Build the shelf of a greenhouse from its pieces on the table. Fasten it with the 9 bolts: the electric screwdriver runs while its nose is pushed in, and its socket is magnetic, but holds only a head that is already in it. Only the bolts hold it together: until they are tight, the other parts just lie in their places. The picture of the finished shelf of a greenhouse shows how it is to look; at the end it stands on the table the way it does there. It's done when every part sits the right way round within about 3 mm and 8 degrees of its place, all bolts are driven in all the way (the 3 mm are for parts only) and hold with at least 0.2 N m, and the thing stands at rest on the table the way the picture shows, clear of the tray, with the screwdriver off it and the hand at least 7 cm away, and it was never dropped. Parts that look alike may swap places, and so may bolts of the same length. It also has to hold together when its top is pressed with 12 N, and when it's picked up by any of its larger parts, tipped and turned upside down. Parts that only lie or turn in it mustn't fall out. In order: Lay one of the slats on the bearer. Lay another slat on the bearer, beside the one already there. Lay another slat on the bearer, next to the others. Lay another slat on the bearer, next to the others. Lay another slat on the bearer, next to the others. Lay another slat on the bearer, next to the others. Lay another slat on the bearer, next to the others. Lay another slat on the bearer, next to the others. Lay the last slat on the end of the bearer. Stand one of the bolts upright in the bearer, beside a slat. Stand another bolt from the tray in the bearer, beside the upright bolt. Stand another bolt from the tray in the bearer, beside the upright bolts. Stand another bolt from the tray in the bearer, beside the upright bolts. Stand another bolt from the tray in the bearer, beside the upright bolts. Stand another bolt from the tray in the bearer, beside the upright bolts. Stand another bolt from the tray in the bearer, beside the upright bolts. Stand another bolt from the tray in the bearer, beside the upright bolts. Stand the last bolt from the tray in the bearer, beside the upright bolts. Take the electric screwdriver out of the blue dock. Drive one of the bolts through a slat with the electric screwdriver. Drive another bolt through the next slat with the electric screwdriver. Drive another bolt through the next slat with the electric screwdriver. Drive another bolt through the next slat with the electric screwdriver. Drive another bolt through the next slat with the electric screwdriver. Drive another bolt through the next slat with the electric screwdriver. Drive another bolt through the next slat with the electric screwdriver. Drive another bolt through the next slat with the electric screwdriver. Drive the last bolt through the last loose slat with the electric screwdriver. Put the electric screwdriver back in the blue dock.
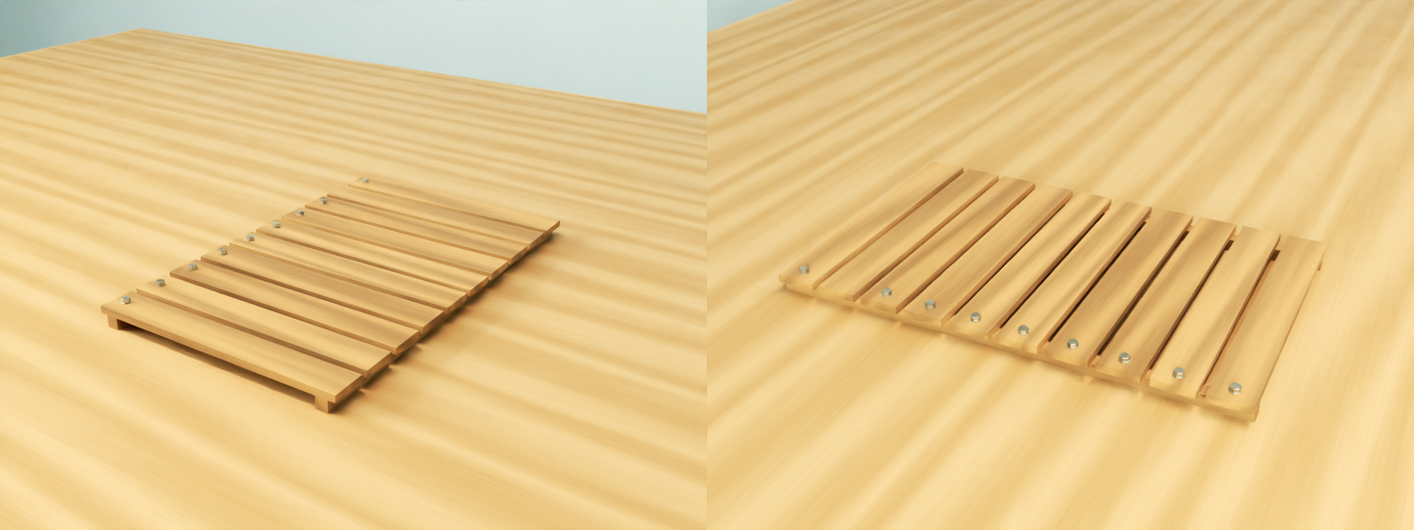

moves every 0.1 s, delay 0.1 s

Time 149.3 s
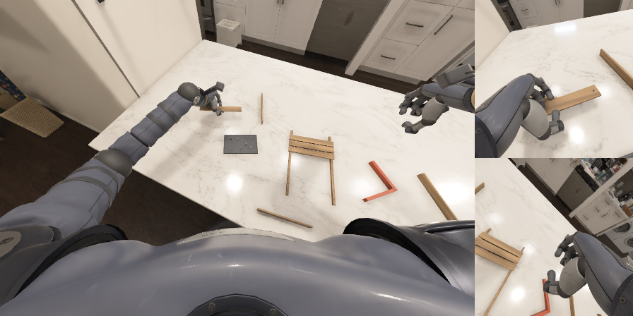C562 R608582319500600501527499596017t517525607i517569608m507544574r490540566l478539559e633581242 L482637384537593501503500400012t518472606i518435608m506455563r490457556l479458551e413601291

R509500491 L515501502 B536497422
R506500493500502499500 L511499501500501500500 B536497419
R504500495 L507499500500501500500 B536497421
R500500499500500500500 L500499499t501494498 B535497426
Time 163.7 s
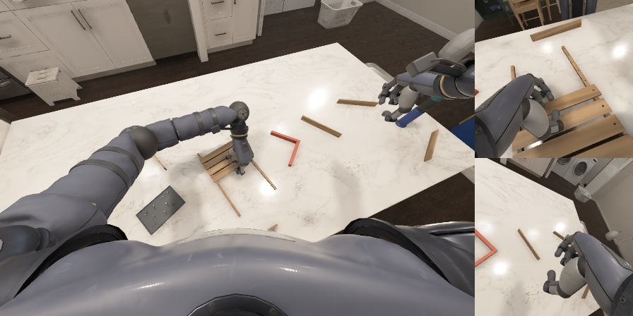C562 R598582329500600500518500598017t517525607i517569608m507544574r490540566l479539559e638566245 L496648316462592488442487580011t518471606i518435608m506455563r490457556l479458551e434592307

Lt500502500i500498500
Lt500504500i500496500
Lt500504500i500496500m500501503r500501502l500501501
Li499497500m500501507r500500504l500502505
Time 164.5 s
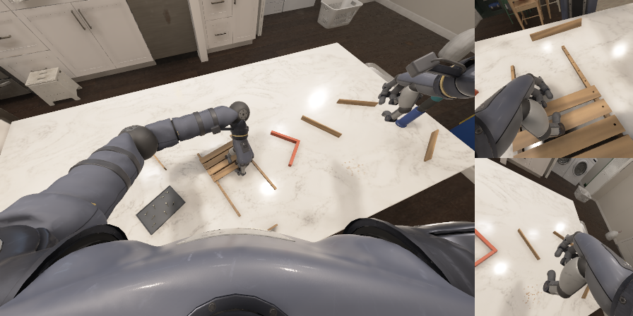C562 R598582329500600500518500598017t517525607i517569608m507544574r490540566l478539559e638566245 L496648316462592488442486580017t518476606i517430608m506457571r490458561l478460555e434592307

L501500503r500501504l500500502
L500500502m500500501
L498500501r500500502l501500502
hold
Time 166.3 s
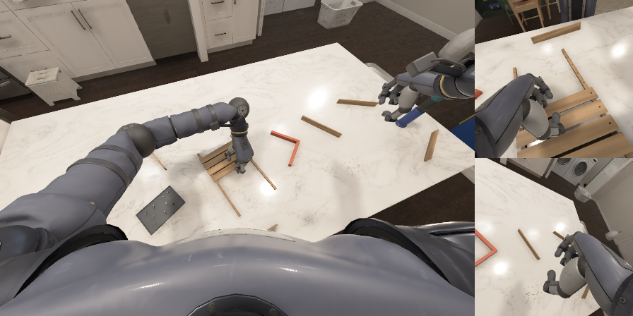C562 R598582329500600500518500598017t517525607i517569608m507544574r490540566l478539559e638566245 L495645316462592488442487580017t517476606i517430608m506457574r490460566l479460559e433590308

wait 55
L500498500
L500495500
L499489500t500499500i500501499
L498483500500499500500t501497499i501504498m500500499r500500499l500500499
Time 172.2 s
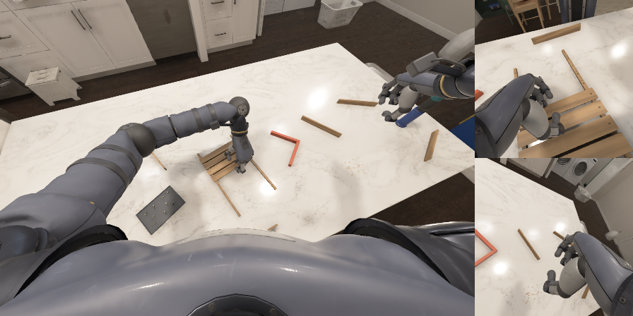C562 R598582329500600500518500598017t517525607i517569608m507544574r490540566l478539559e638566245 L495643316462592488442487580017t517476606i517430608m506457574r490460566l479460559e433590308

L493479501500496500500t501494499i501506498m500500497r500500497l500500497
L485478504500491500500l501500497
L476479506500486500500t500496499i500503499m500500497r500500497
L467481507500481500500t500497499i500502500m500500497r500500497l501499498e458491492
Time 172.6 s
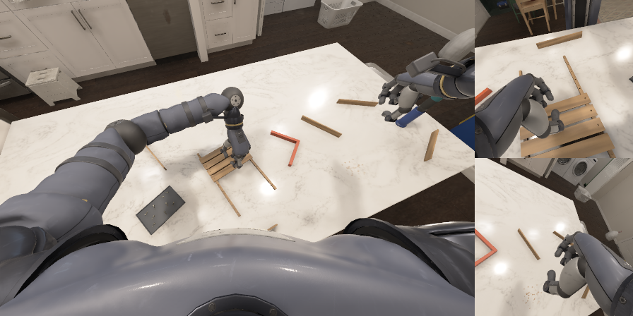C562 R598582329500600500518500598017t517525607i517569608m507544574r490540566l478539559e638566245 L491635317463592485435486575009t518470605i518436606m506457571r490460563l479460557e428588309

L464484507500480500500i500502500m500500497l500500498
L467487506500482500500t500498500i500503500m500500497r500500497l500500498
L475491504499486500500t500503502i500498502m500500506r500500502l500501502
L485495503499490500500m500500506r500501503
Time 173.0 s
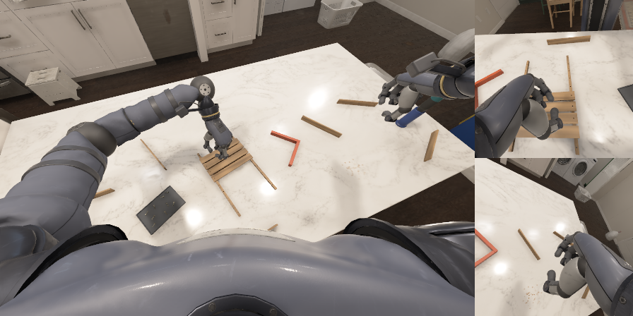C562 R598582329500600500518500598017t517525607i517569608m507544574r490540566l478539559e638566245 L477628320469592476417486555005t518467605i518438606m506457568r490460560l479460554e411584304

L493498502500495500500
L497499500r500500502l500500502
hold
Lr500499502l500500502
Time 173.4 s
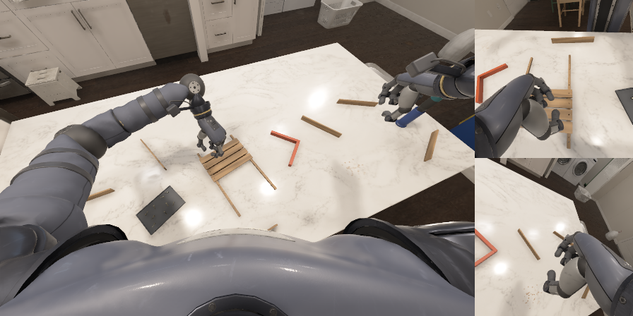C562 R598582329500600500518500598017t517525607i517569608m507544574r490540566l478539559e638566245 L474627320471592474414487549010t518471607i518435608m506457574r490460565l479461558e406584302

Ll500500502
hold
L500501501500499499500
L500501501500496498500
L499502502500493496500e495510492
L498504504500491494500e493516487
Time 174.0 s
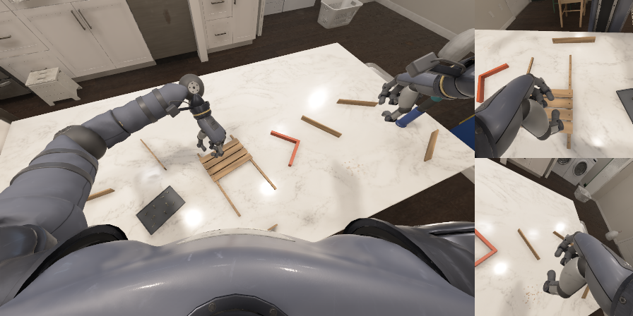C562 R598582329500600500518500598017t517525607i517569608m507544574r490540566l478539559e638566245 L474628320474592473412488546010t518471607i518435608m506457574r490460566l478461560e404585300

L496505506501488493500e491519482
L492506508501485493500e489521478
L488507509501482493500e486522473
L482509511501479493500e485522469
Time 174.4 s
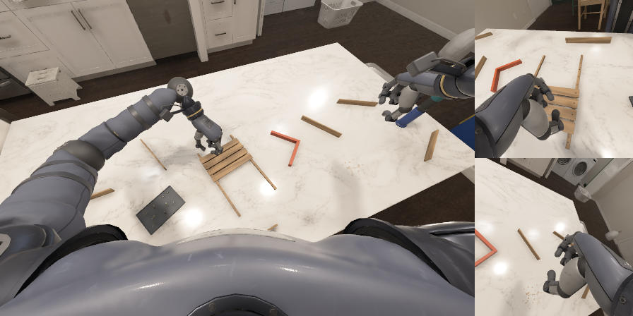C562 R598582329500600500518500598017t517525607i517569608m507544574r490540566l478539559e638566245 L473630323489595470404497528010t518471607i518435608m506457574r490460566l478461560e400594291

L475509512502477494500e483521465
L467510512502476495500e483520462
L460511512502474497500e483517459
L454511511503474499500e483513458
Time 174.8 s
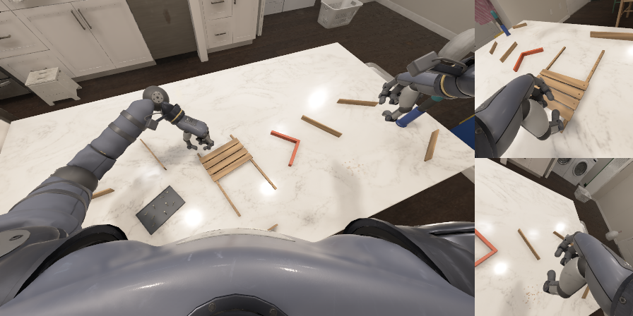C562 R598582329500600500518500598017t517525607i517569608m507544574r490540566l478539559e638566245 L464633328505596471400505498010t518471607i518435608m506457574r490460566l478461560e395600279

L449511509503475500500e483509459
L445510506503476502500e484505460
L444508503503477504500e486502462
L446505501503479505500e487499465
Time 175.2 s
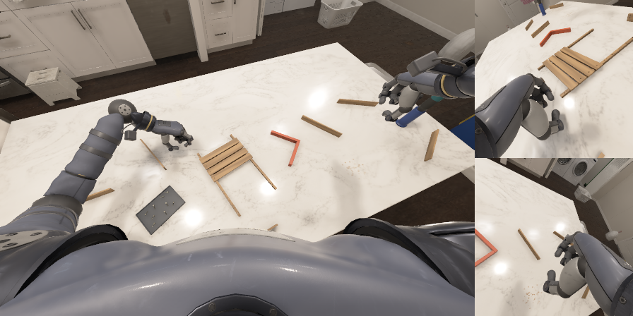C562 R598582329500600500518500598017t517525607i517569608m507544574r490540566l478539559e638566245 L440638332515597480409506458010t518471607i518435608m506457574r490460566l478461560e386605258

L449503499503482505500e488497470
L454501498502485505500e490496474
L461500497502487505500
L470499497502490505500e494495484
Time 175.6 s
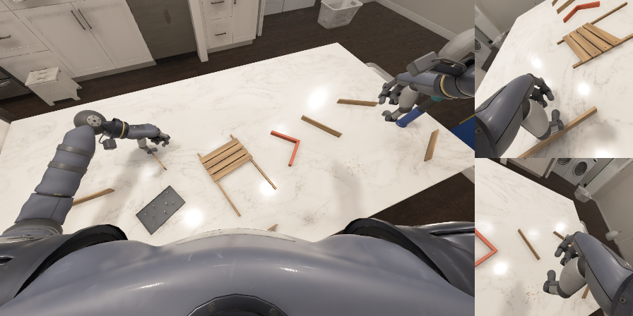C562 R598582329500600500518500598017t517525607i517569608m507544574r490540566l478539559e638566245 L421639332514598487421503438010t518471607i518435608m506457574r490460566l478461560e383604249

L479499498501494504500
L489499499500497502500
hold
hold
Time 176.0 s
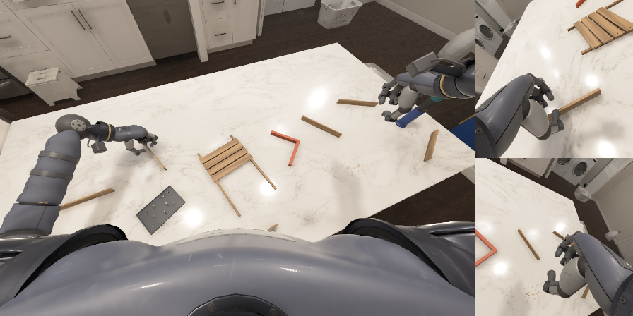C562 R598582329500600500518500598017t517525607i517569608m507544574r490540566l478539559e638566245 L411639331510599490428500430010t518471607i518435608m506457574r490460566l478461560e381602244

L500500500
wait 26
L500503500
L501509500
L501515499501499500500
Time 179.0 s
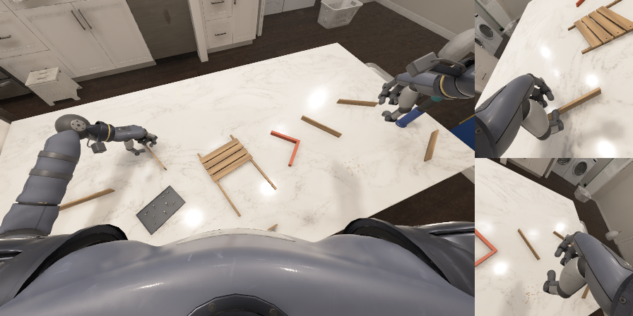C562 R598582329500600500518500598017t517525607i517569608m507544574r490540566l478539559e638566245 L411639331510599490428500430010t518471607i518435608m506457574r490460566l478461560e381602244

L500519499
L500519500
L500515500
L500510501t500499500i500501500
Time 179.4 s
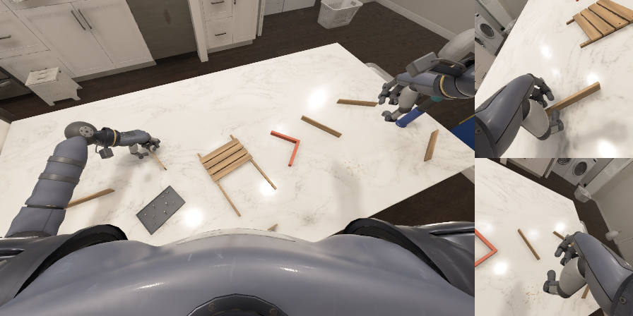C562 R598582329500600500518500598017t517525607i517569608m507544574r490540566l478539559e638566245 L411647331510599490429500429010t518471607i518435608m506457574r490460566l478461560e383605242

L502505502t500496499i500503499m500500499r500500499l500500499
L504501503t500495498i500504498m500500497r500500497l501500497
L504500502i500504498m500500497
L503500502t500497499m500500497r500500497l501499497
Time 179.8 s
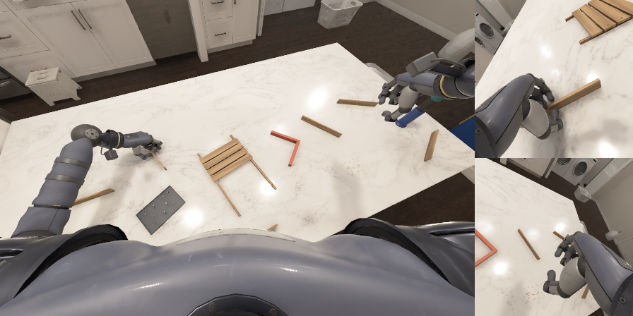C562 R598582329500600500518500598017t517525607i517569608m507544574r490540566l478539559e638566245 L412649332510599490429500430004t518467605i518438607m506457572r490460564l479461558e384606243

L503500502i500502500m500500497r500500497l501500498
L502500502499500499500l500500498
L502501502498500498500t500502501i500499501m500500501r500500501l500500501
L502502502497500497500t500507502i499494501l500500502
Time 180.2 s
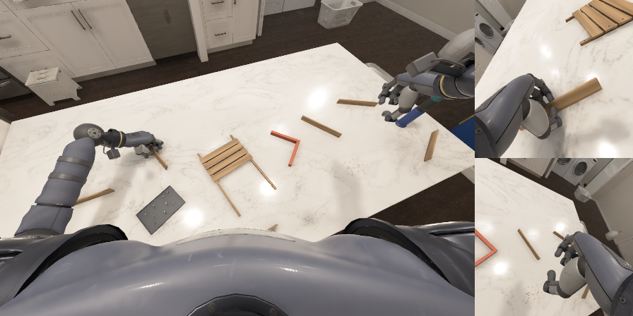C562 R598582329500600500518500598017t517525607i517569608m507544574r490540566l478539559e638566245 L413649332510599490429500430001t518465605i518441606m506457568r490460561l479460555e384606244

L501503502495500495500t500507501i499492501m500500502r500500502l500501503
L500504503493500494500t500507501m500500502r500500502
L500504502492500493500t499507500i499494500m500500504r500500502l500500502
L501505501493500492500t499507500i499495500r500500502
